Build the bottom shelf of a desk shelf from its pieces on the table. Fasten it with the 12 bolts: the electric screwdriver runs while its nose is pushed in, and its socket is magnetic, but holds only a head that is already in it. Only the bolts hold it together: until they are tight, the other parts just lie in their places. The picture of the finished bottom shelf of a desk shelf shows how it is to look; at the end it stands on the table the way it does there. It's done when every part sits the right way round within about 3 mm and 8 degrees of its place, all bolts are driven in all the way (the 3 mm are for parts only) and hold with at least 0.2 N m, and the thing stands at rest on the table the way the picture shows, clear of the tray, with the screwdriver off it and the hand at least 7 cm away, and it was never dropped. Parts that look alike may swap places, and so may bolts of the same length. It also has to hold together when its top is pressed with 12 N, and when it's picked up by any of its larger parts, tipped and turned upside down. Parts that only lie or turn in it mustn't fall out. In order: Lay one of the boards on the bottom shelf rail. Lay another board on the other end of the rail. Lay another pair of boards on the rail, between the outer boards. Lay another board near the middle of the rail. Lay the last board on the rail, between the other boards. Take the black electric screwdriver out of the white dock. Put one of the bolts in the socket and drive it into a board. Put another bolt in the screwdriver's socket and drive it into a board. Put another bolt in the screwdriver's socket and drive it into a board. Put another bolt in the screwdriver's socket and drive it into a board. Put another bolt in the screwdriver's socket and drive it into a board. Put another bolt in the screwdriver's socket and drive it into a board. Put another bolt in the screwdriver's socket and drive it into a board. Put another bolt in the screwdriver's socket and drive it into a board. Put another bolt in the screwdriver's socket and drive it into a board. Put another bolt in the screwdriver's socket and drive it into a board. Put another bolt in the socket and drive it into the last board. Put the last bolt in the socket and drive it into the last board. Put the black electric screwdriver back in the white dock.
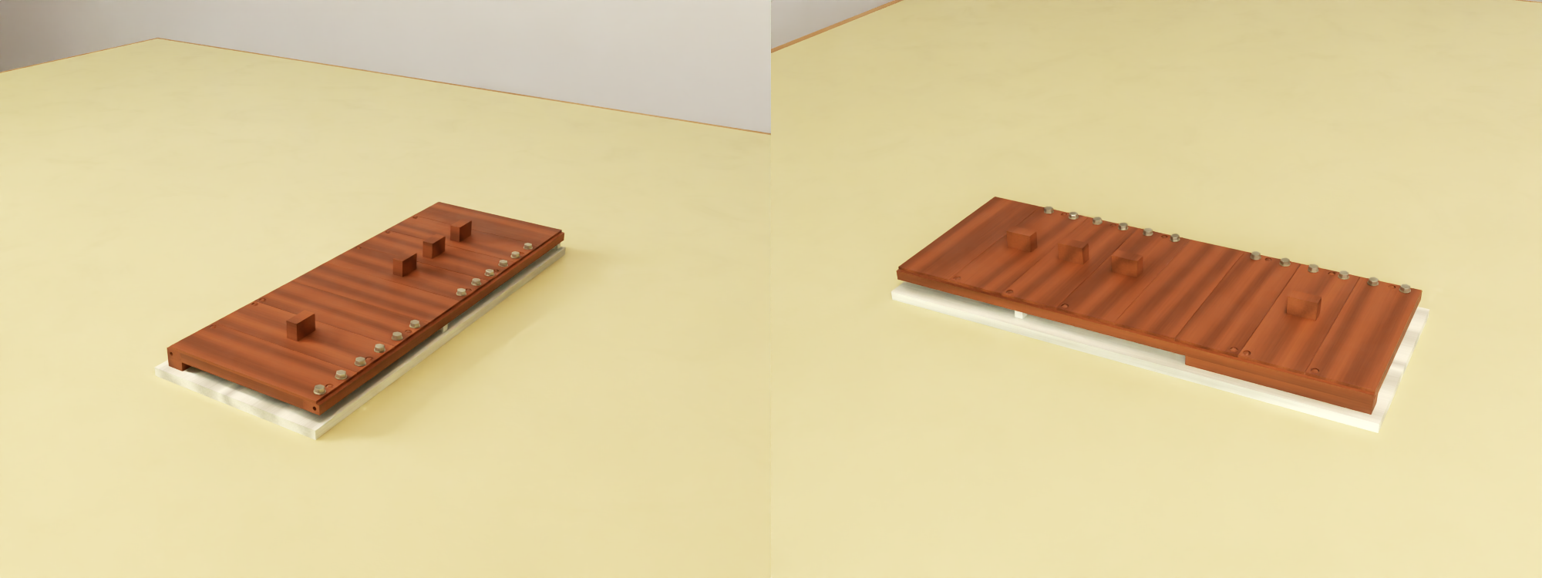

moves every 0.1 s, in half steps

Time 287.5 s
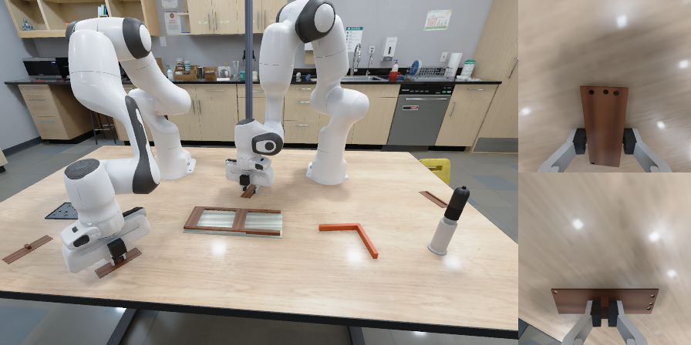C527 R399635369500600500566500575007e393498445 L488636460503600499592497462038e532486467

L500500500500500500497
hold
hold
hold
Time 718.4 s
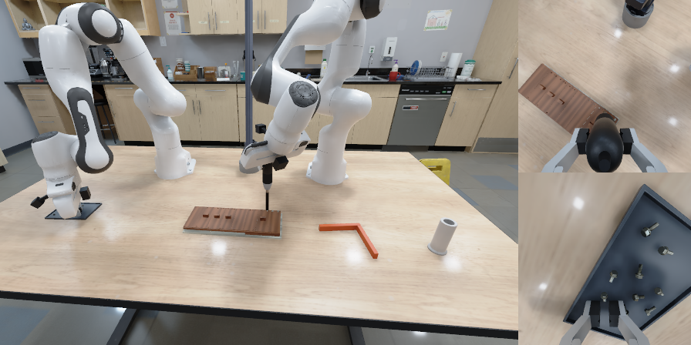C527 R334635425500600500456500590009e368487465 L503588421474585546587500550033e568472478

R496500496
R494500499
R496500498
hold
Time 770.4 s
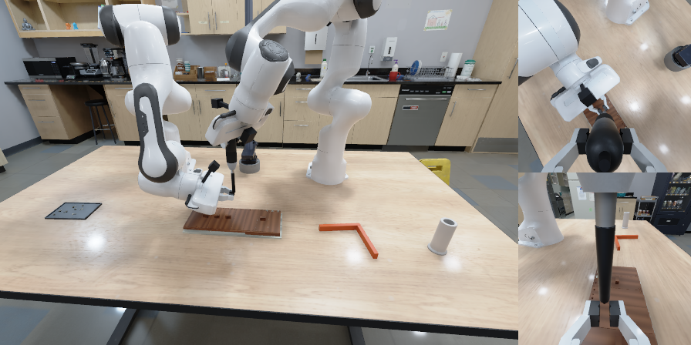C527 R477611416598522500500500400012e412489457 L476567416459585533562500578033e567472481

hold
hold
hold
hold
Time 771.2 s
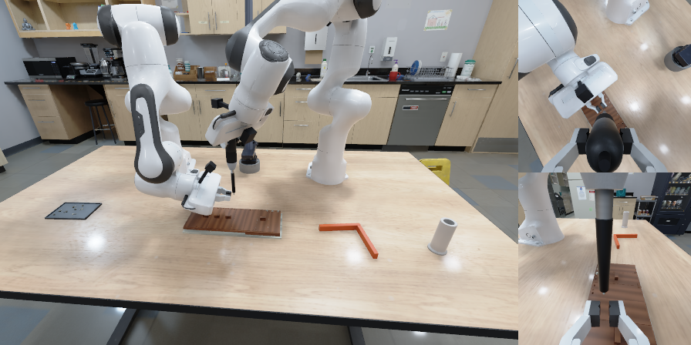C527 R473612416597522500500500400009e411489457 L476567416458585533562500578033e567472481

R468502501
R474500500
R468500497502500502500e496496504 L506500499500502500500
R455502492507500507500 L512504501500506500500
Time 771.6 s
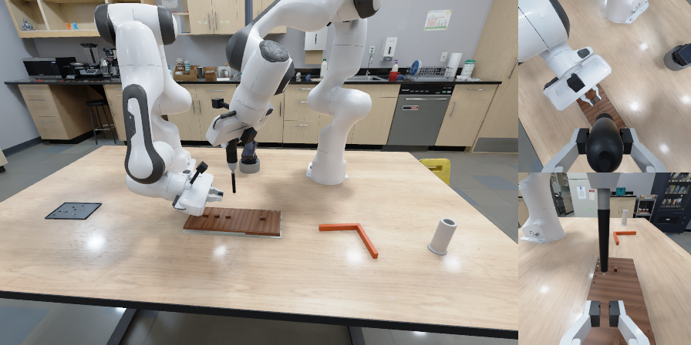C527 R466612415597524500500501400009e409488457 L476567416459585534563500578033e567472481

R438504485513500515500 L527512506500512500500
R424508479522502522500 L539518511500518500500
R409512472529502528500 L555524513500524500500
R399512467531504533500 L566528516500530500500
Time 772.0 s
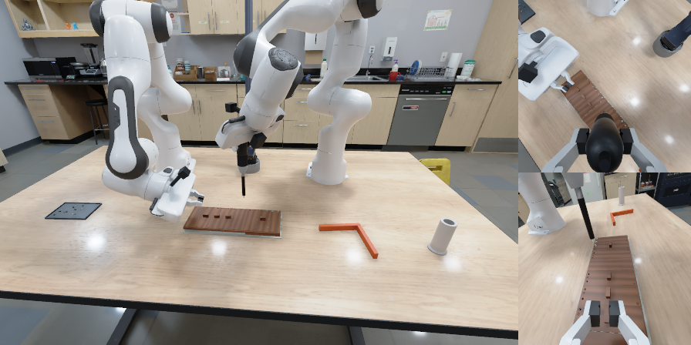C527 R449614411592539504497519402009e405486459 L486572419464585539574501567033e569471482

R393512467531506537500 L566530518502532500500
R389510470531508537500 L558528515502528500500
R389510476531510537500 L543528510502520498500
R390510480529512536500 L529526505500514498500
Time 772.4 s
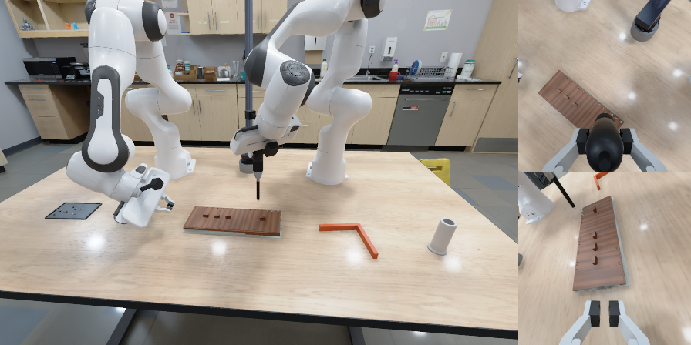C527 R426616405579560510483538409009e400484461 L497578421471584546585500553033e570471482

R392512484527512536500 L514528505
R390512486525514536500 L506526503500504500500
R390512488523516536500 L502524502
R389514492521518536500 L502518498
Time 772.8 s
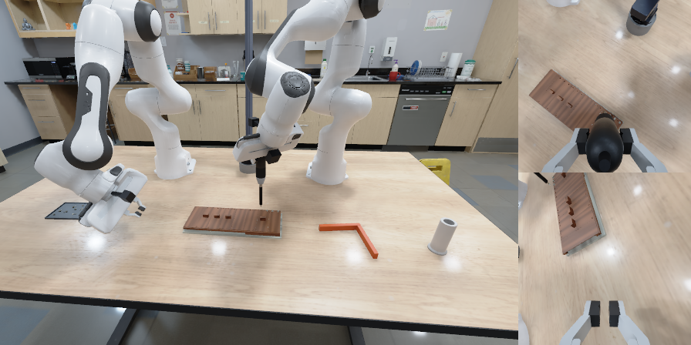C527 R402619402564576515462547420009e397484461 L498583422473584546587500550033e568472479

R389514498517520537500
R388512504515520535500e498502496 L500502500
R388510510515522533500
R389510514513522533500
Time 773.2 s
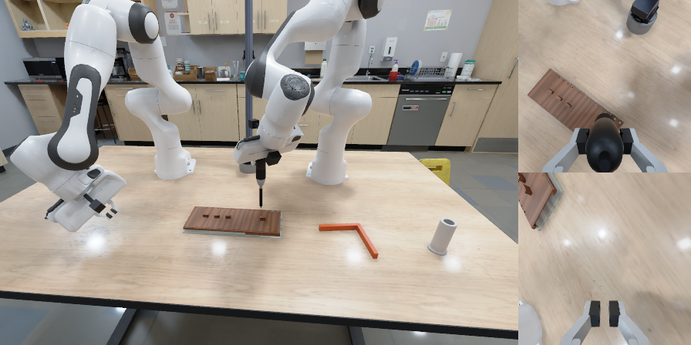C527 R379621404546587515439544434009e396485460 L498584422473584546586500550033e568472479

R389508520509524531500
R392510526507524532500
R391512534505526530500
R393512538504526528500
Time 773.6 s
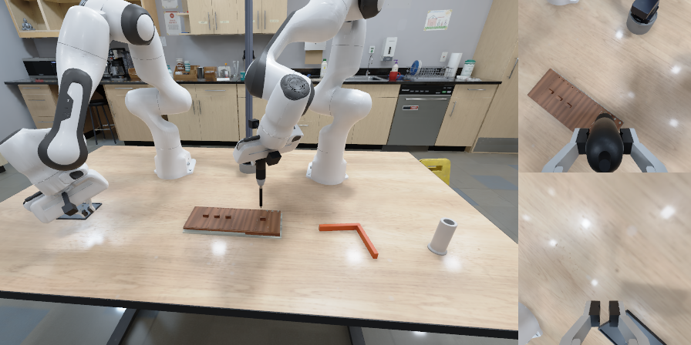C527 R356623409530595513420532449009e394485460 L498584422473584546586500550033e568472479

R393512540502528526500
R397512541498526526500
R398512547496528524500
R400512551496528524500
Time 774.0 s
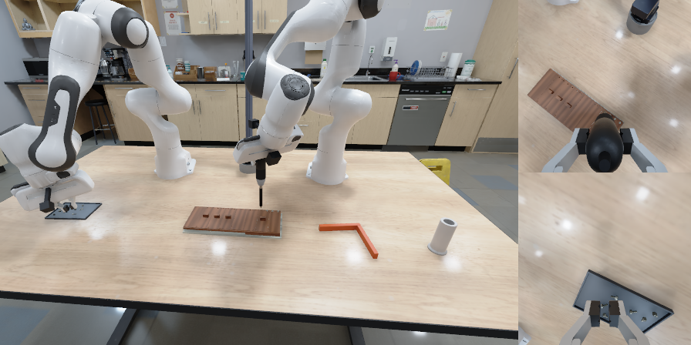C527 R334625418515599507407516467009e390486458 L498584422473584546586500550033e568472479

R409512556494526523500
R417512558494524521500
R432512548493522517500
R449514535495516512500
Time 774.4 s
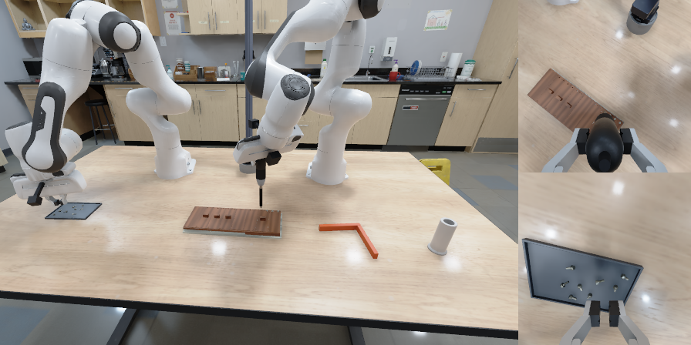C527 R318627429502600501402502483009e385488456 L498584422473584546586500550033e568472479

R472516521497510506500
R489516509
R496510500
hold
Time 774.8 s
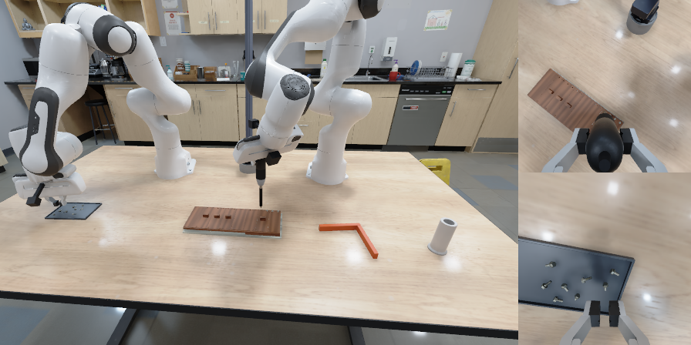C527 R315630431501600500401501486009e382491454 L498584422473584546587500550033e568472479

R500500500
hold
hold
hold
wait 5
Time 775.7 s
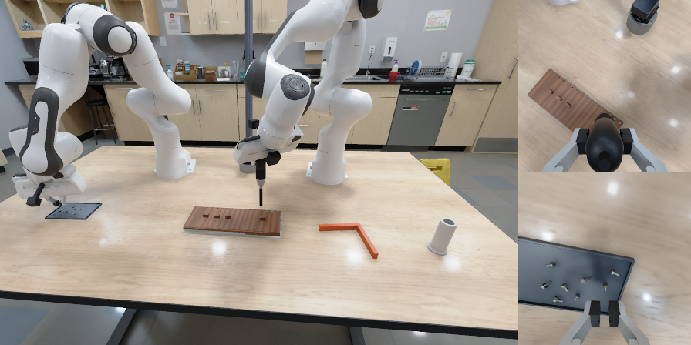C527 R315630431501600500401501486009e382491453 L498584422473584546586500550033e568472479

hold
hold
hold
hold
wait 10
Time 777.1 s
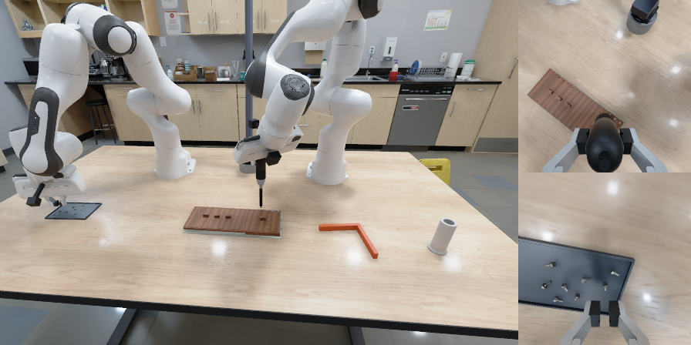C527 R315630431501600500401501486009e382491453 L498584422473584546586500550033e568472479

hold
hold
hold
hold
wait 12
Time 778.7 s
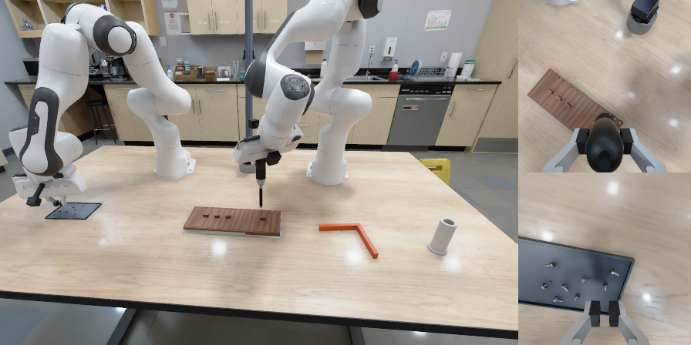C527 R315630431501600500401501486009e382491453 L498584422473584546586500550033e568472479

hold
hold
hold
hold
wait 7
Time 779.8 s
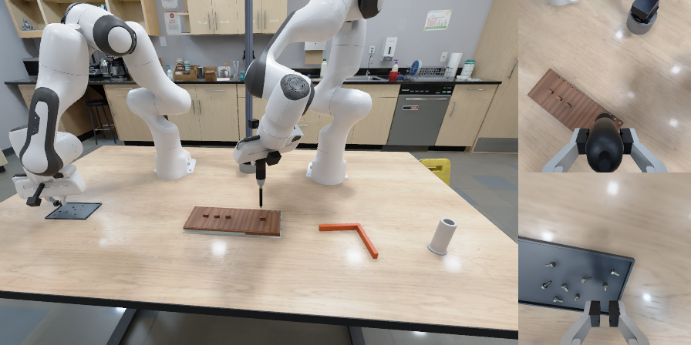C527 R315630431501600500401501486009e382491453 L498584422473584546586500550033e568472479

hold
hold
hold
hold
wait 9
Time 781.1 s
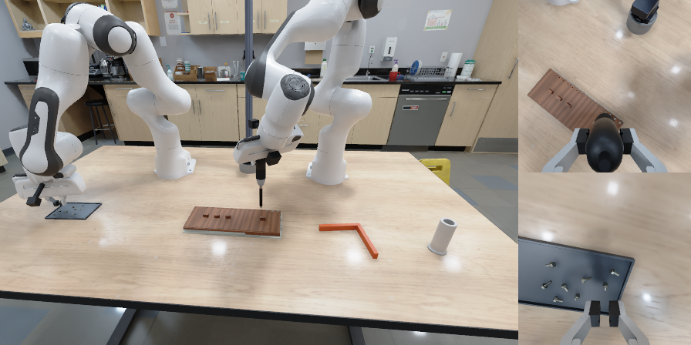C527 R315630431501600500401501486009e382491453 L498584422473584546586500550033e568472479

hold
hold
hold
hold
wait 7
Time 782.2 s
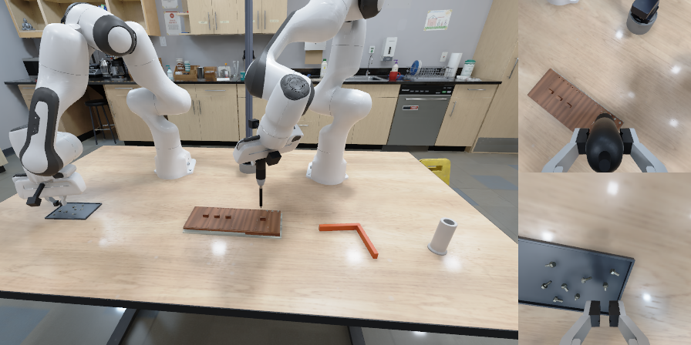C527 R315630431501600500401501486009e382491453 L498584422473584546586500550033e568472479

hold
hold
hold
hold
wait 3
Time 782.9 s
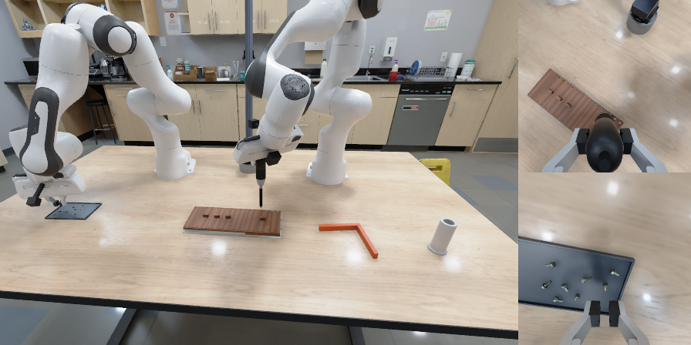C527 R315630431501600500401501486009e382491453 L498584422473584546586500550033e568472479

hold
hold
hold
hold
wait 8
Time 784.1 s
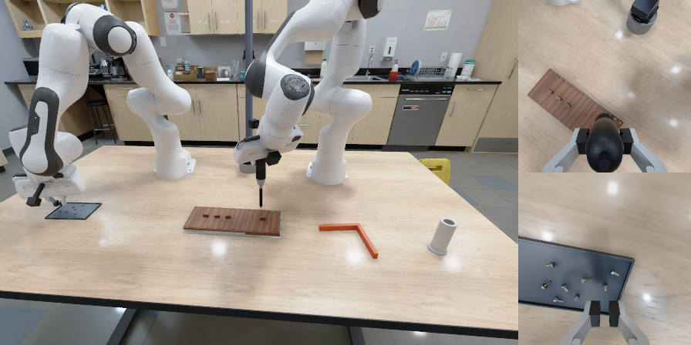C527 R315630431501600500401501486009e382491453 L498584422473584546586500550033e568472479

hold
hold
hold
hold
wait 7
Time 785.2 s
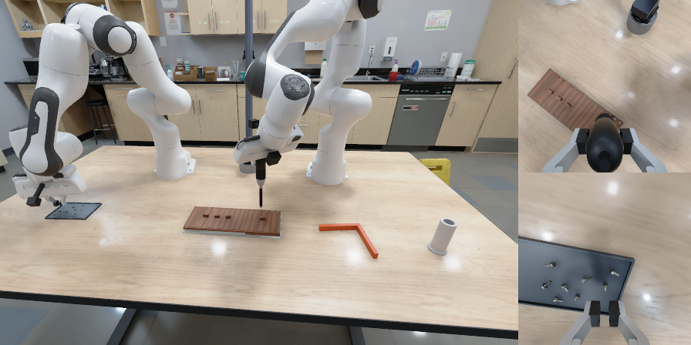C527 R315630431501600500401501486009e382491453 L498584422473584546586500550033e568472479

hold
hold
hold
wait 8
R500502500 L500500498
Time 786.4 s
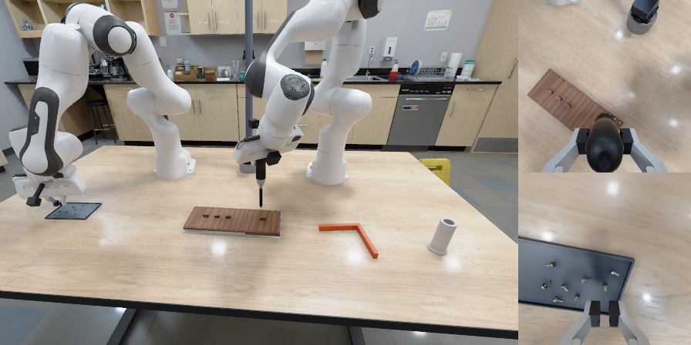C527 R315630431501600500401501485009e382491453 L498584422473584546586500550033e568472479

R500508500500502502500 L502504498
R500514500 L502508500
R500516500500502500500 L502508500
R498514500e501514484 L500508500
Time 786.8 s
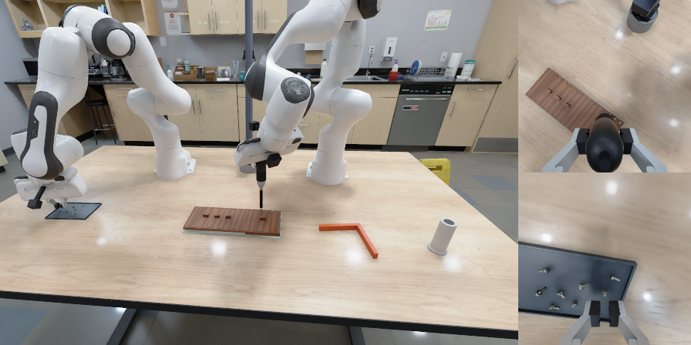C527 R315633431500600500401500487009e381492452 L498586422473584546586500550033e567472478

R498512500500502500500 L500506500
R500510500 L500504500
R500506500 L500504498
R500504500 L500504498
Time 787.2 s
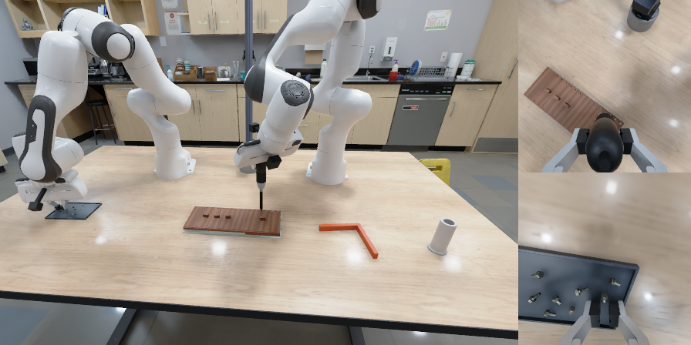C527 R315635431500600500401500488009e381494450 L498588422473584546587500550033e566472477

hold
R500502500
hold
R500502500
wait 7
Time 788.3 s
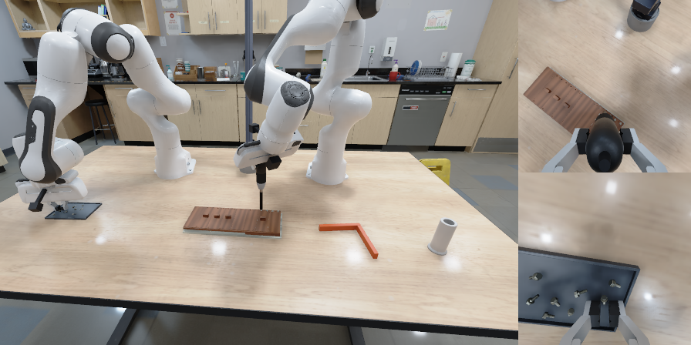C527 R315635431500600500401500488009e381495449 L498588422473584547586500550033e566472477

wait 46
R502498500
hold
hold
hold
hold
hold
hold
hold
hold
hold
hold
R500500498500500500491
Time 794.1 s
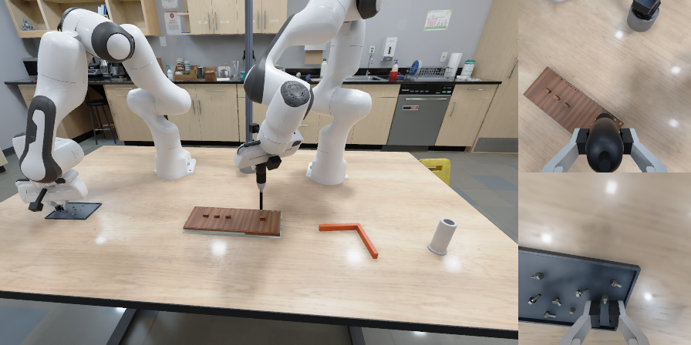C527 R315635431500600500401500488009e381495449 L498588422473584546586500550033e566472477

hold
R500500500
hold
hold
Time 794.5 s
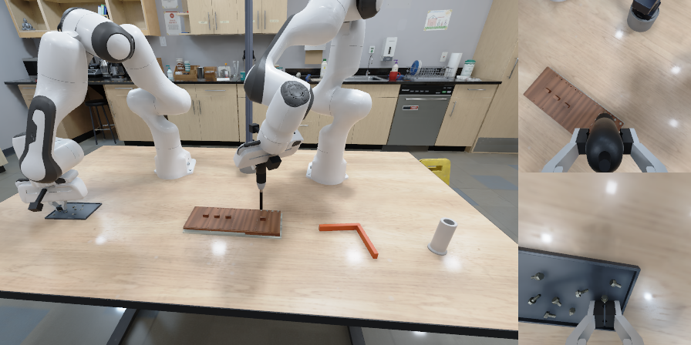C527 R315635431500600500401500488002e381495449 L498588422473584546587500550033e566472477

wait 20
R500498500
R500492500
R502484500
R514474497504494498500
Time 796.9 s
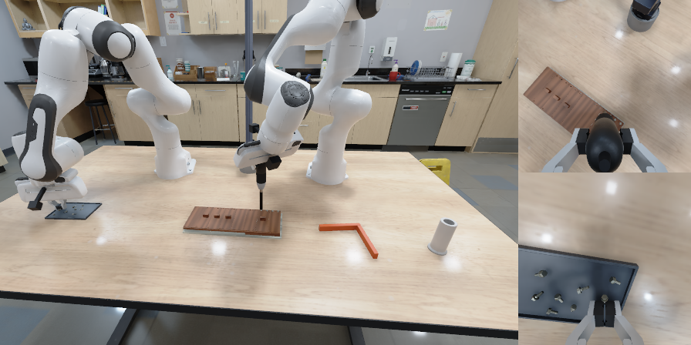C527 R315633431500600500401500487002e382493450 L498588422473584546587500550033e566472477

R531470491506488495500
R557476481509480493500
R580486475513472491500
R596492471513466489500
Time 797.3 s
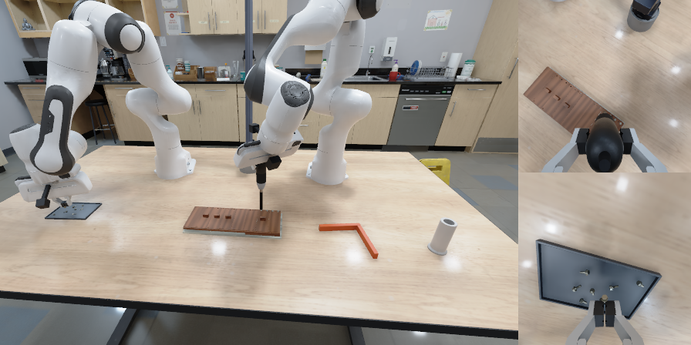C527 R326628427504600507404506474002e389489455 L498588422473584547587500550033e566472477

R602494469513464487500
R603494467513464483500
R603492463510464481500
R603494461508464479500
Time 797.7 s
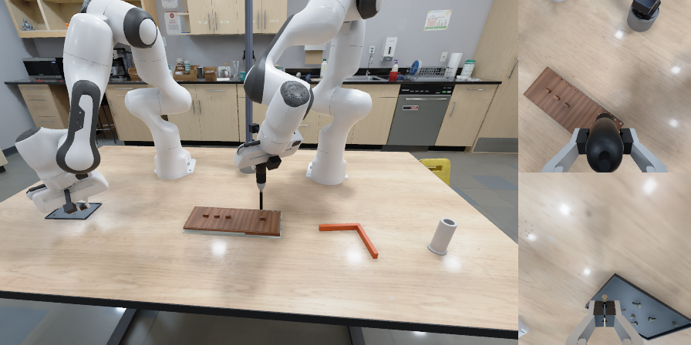C527 R348627421512598517415519451002e397486458 L498588422473584546587500550033e566472477

R603494459506464477500
R603494463504464476500 L500500500
R604492469502466476500 L502502500
R604490475500466474500 L502504500
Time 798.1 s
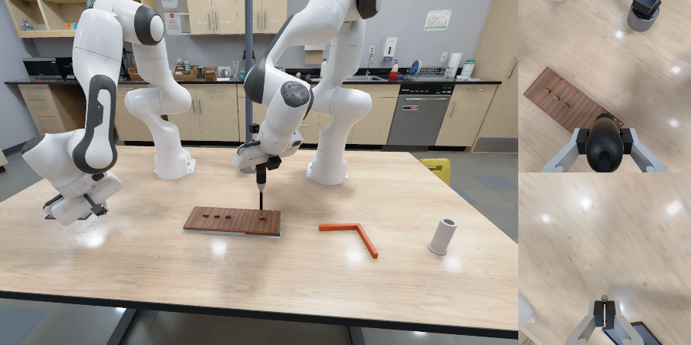C527 R370626413522594525435534431002e400485460 L498588422473584546587500550033e566472477

R607490478497468470500 L500502500
R607492486493468468500 L498504500
R610492494491468467500
R610492500487470467500 L500504500
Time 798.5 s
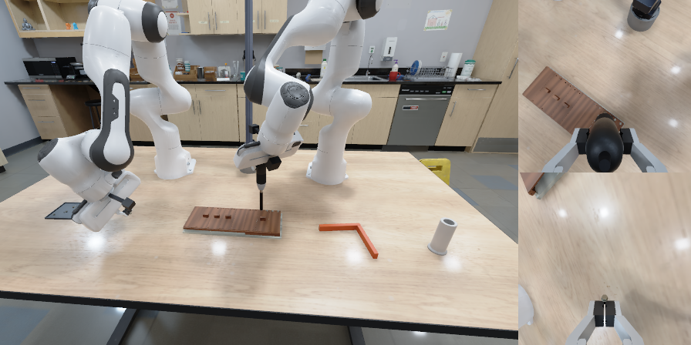C527 R393624410535589529463542417002e402484462 L498588422473584546586500550033e565472477

R609492502485472467500 L500504500
R609494506483474465500 L502506500
R609492508481474464500
R608492514479476464500
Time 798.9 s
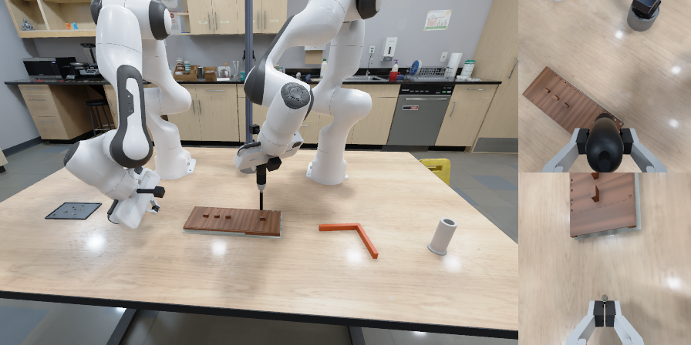C527 R416622412549582528491537407002e404483464 L499589422473584547587500550033e565472476

R606490523477476464500
R605492531475478464500
R604492535473480464500 L500506502
R592494536473482468500 L500504502
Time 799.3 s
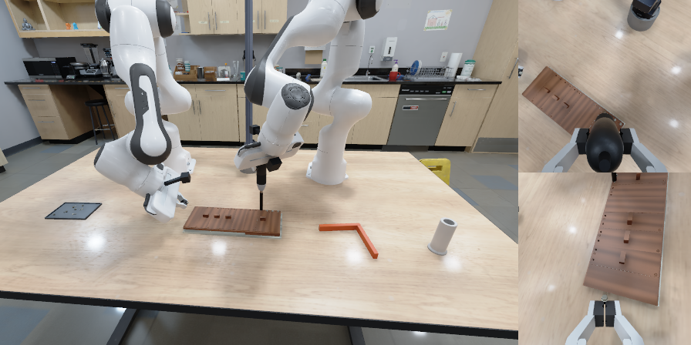C527 R438621418564573524515518403002e407482466 L499589422473584547586500550033e565472476

R579496533475486472500
R562502525482490480500 L498504502
R550510518489494487500e524508494
R539518511495498492500 L498504500
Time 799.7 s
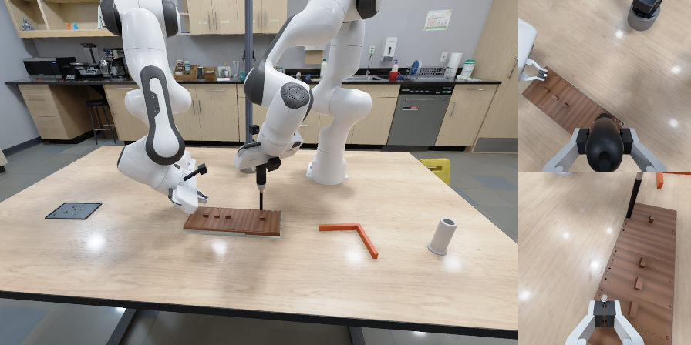C527 R452621423573565520525502403002e410482466 L498589422473585546586500550033e565472476

R533522509
R525524508 L500504500
R518522504 L502504500
R510520501
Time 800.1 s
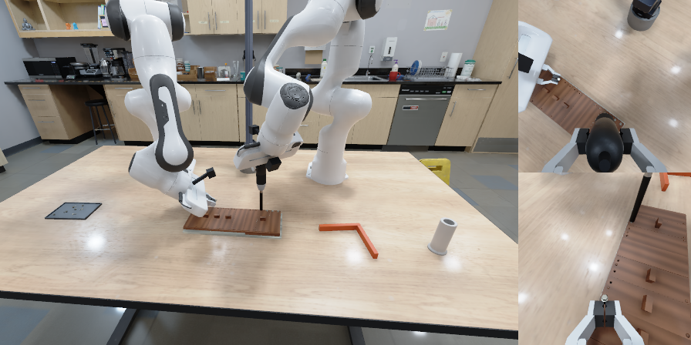C527 R458626425574564520525501403002e414486463 L498589422473584547587500550033e565472476

R504518502
R500512502
R500506500
R500504500 L500506500
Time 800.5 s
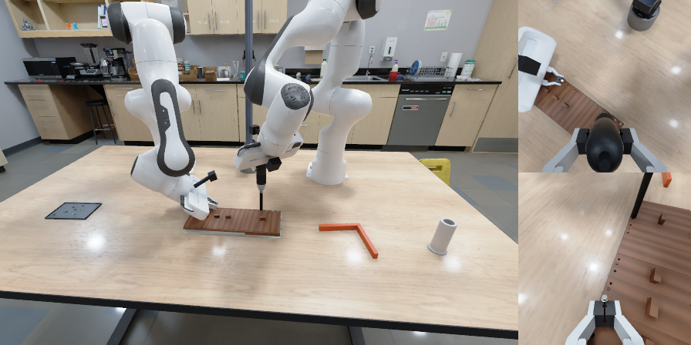C527 R459628425574564520525501403002e416487461 L498589422473584547586500550033e565472476

hold
R500504500
L500504502
R500504500 L500506502
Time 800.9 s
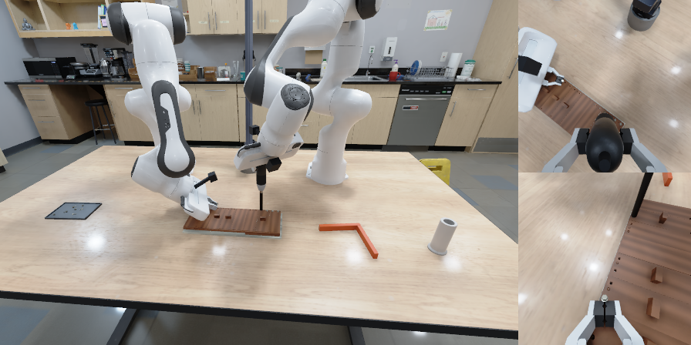C527 R459629425574564520525501403002e416488460 L498589422473584547586500550033e565472476

hold
hold
hold
hold
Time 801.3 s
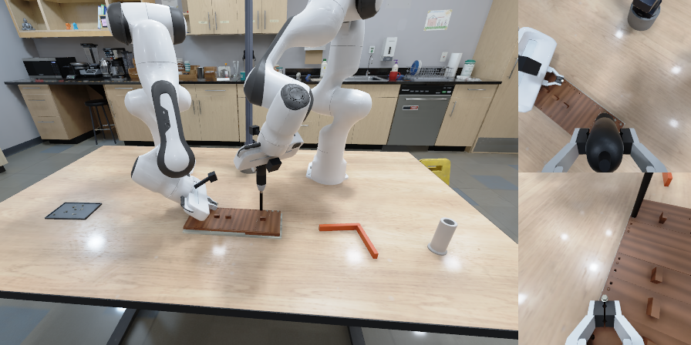C527 R459629425574564520525501403002e416488460 L498589422473584547586500550033e565472476

hold
hold
hold
hold
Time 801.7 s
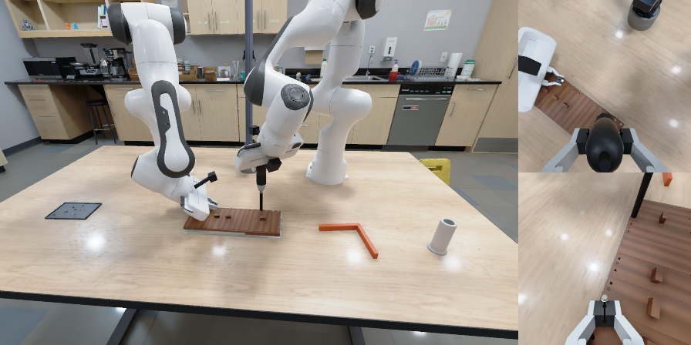C527 R459629425574564520525501403002e416488460 L498589422473584547586500550033e565472476

L500504500
hold
hold
hold
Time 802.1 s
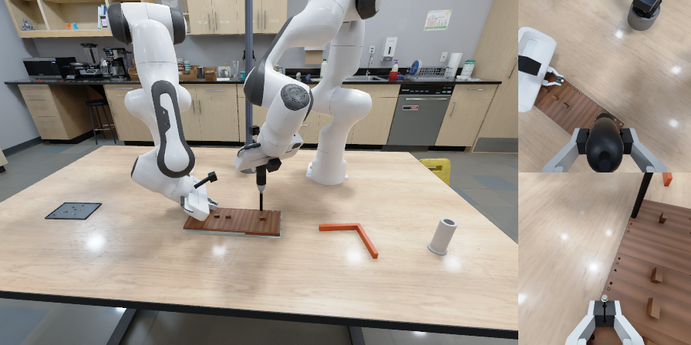C527 R459629425574564520525501403002e416488460 L498589422473584547586500550033e565472476

hold
hold
hold
L498506502
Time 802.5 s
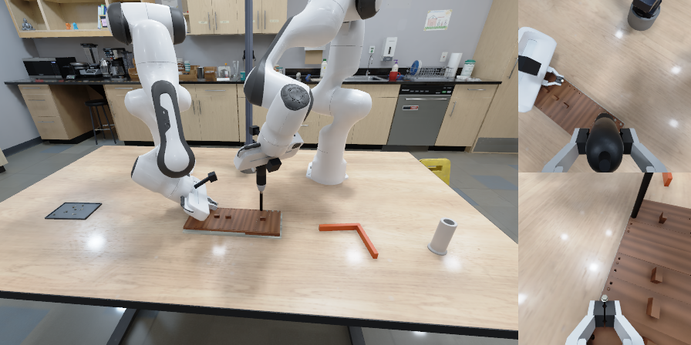C527 R459629425574564520525501403002e416488460 L498589422473584547586500550033e565472476

hold
hold
hold
L500506500
